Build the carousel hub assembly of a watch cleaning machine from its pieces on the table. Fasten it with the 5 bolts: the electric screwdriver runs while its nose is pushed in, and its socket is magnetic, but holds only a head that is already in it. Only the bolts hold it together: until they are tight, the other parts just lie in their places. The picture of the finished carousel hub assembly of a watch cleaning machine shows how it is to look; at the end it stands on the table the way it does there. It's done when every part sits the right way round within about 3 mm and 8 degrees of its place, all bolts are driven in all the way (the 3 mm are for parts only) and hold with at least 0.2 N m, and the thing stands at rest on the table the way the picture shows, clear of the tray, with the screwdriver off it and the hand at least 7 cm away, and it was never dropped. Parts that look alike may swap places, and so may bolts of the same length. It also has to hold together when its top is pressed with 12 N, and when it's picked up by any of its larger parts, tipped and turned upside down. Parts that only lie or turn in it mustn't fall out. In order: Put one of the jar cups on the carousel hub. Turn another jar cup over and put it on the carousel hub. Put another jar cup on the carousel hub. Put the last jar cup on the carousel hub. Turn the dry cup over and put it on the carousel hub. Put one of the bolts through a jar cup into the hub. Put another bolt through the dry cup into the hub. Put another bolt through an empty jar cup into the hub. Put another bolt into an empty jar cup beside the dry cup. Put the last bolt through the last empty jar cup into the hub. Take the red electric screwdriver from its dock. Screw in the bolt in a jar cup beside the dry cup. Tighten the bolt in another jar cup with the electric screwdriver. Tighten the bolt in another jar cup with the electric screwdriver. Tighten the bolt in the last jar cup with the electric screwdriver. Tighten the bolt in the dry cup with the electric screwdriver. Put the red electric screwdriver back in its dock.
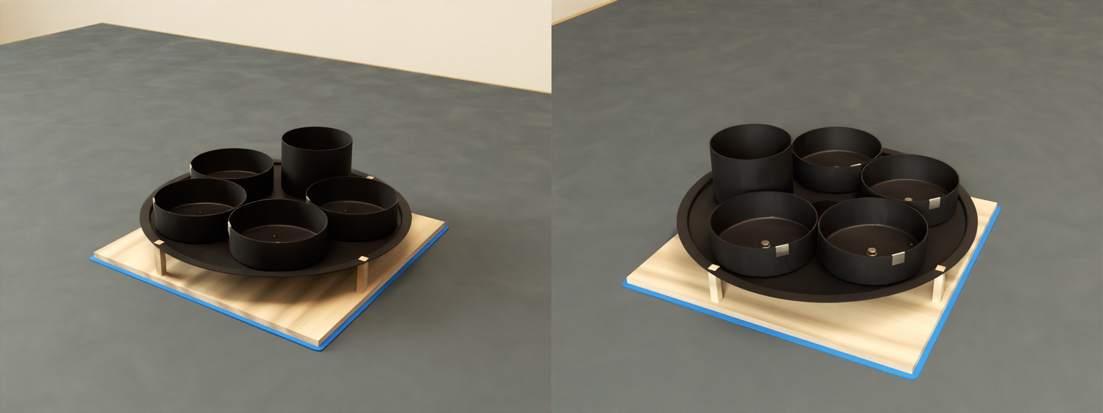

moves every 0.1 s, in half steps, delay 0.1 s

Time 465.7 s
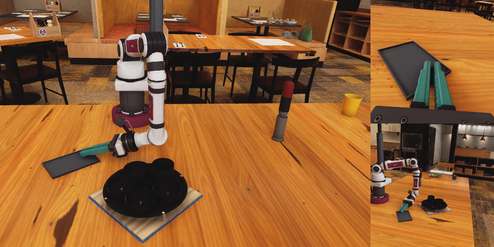C526 R424626447404528500500500600006

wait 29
R499494498
R502478499501498497500
R507466495508498492500
R513468490515494485500
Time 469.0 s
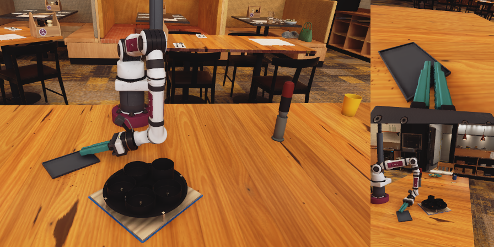C526 R424624447404529500500500600006

R524474481526490475500
R539478470533486466500
R550480460539482459500
R557480455539476454500
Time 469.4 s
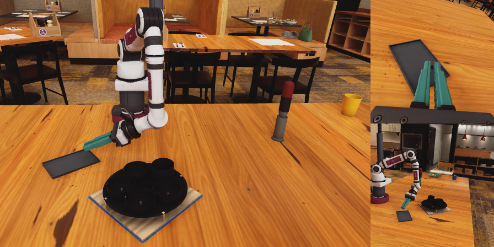C526 R430618443411546500491483598006

R559480454536472453500
R561480455534470454500
R562482457531468456500
R560486458526466456500
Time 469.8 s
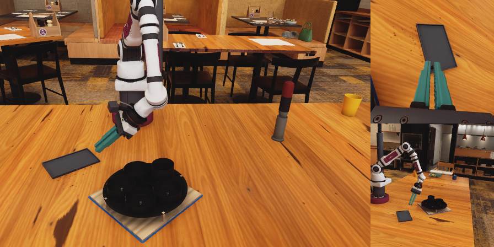C526 R442613434431572500463465586006

R558488459524464455500
R558488457522464455500
R558490457518462457500
R558492459515462459500
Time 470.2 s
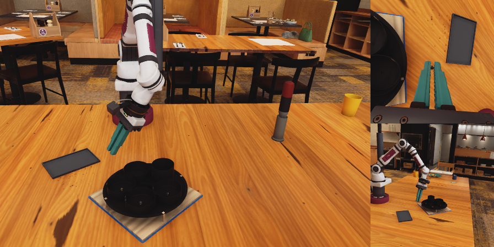C526 R455610425456590500432467566006

R558492459510462458500
R558492459507462457500
R552496464505464463500
R541506473503472468500
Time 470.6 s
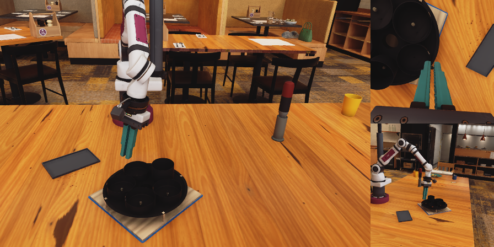C526 R468608416484599500410485540006

R527518486501482478500
R513528494500492489500
R504528500
R500516500
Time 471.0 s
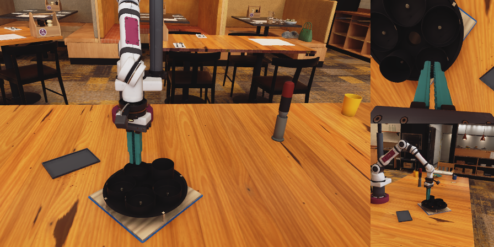C526 R474611412500600500404500526006

R500506500
hold
hold
hold
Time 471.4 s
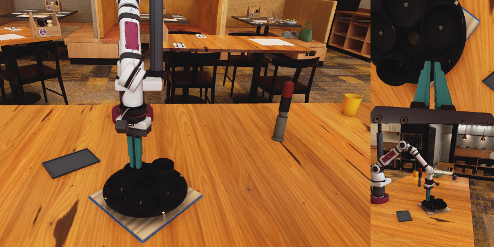C526 R474613412500600500404500526006

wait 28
R500504500
R500512500
R498518501
R498522501
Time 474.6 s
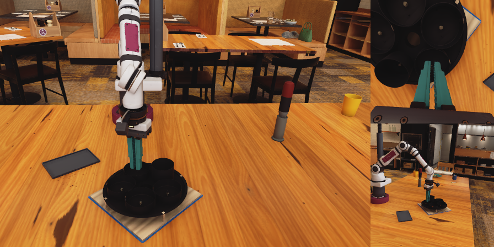C526 R474615412500600500404500526006

R500520500
R500518500
R499514498
R500508500
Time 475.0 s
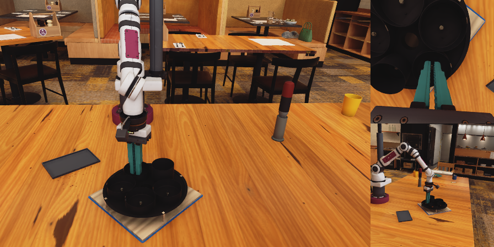C526 R474619412500600500404500526006

R500506500
hold
R500504500
hold
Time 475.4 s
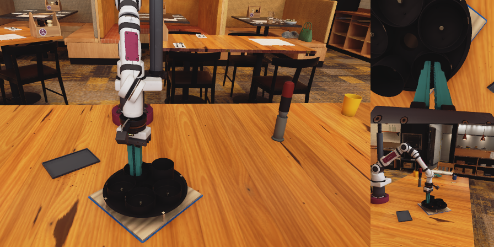C526 R474620412500600500404500527006

R502502499
R501504497
hold
hold
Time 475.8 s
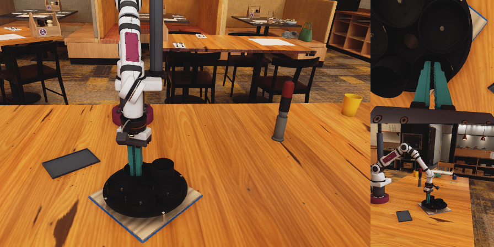C526 R474620412500600500404500526006

R500504500
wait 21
R500504500500504500500
R500504500502520499500
R498502501504538498500
R498502501502554499500
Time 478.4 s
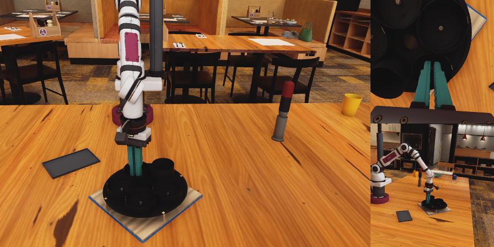C526 R474620412500600501405500532006

R498502501500564500500
R498502501500578500500
R498502501500592500500
R499502503500602500500
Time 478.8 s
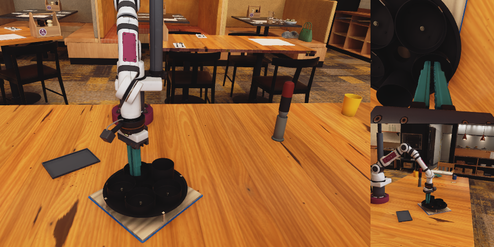C526 R473621412502600502430500571006

R499502503501606502500
R499502503501608502500
R500502504498608501500
R502502504498608501500
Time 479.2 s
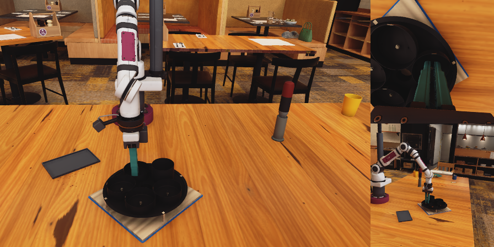C526 R473621413502600501499499600006

R503502503501608502500
R503502503502608499500
R503502503499608498500
R505502502500608500500
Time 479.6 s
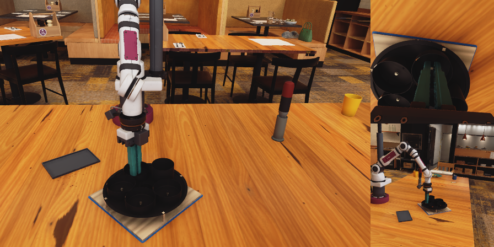C526 R473621414502600499570500571006

R504500500500608500500
R504500500500608500500
R504500498500608500500
R505502498500608500500
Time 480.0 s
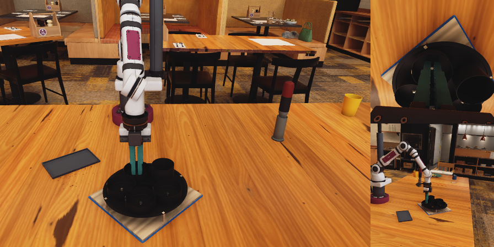C526 R474621415500600498600500499006

R505502498498608501500
R503502497497608499500
R503502497497606499500
R502502495500606500500
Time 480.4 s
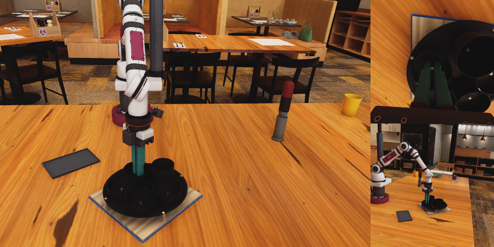C526 R475621414499600498569499428006

R502502495500608500500
R500502496498608501500
R500502496498608501500
R498502496498606501500
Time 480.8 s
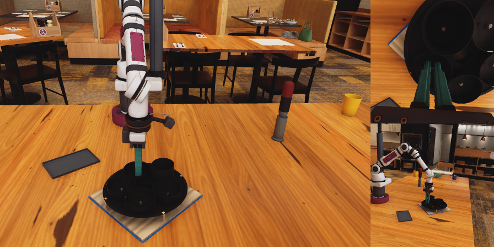C526 R476621413498600500497500400006

R498502495498606501500
R496502495500602500500
R497502497500596500500
R497502497498584501500
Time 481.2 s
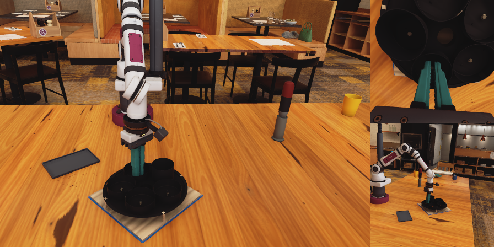C526 R475621412499600501428500430006

R497502497499570503500
R497502499501554502500
R497502499500538500500
R498502501498518501500
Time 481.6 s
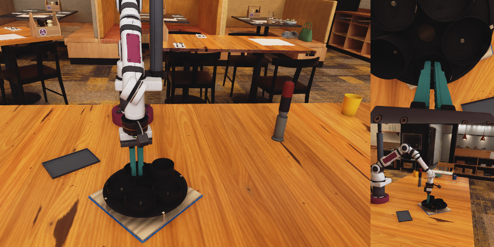C526 R475621412499600502403500476006

R500502500498506501500
hold
hold
R500502500500498500500
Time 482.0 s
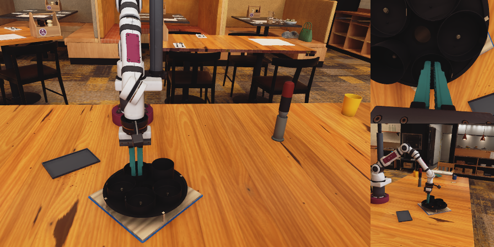C526 R475621412500600502401500486006

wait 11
R500502500500498500514
R500502500500498500507
hold
hold
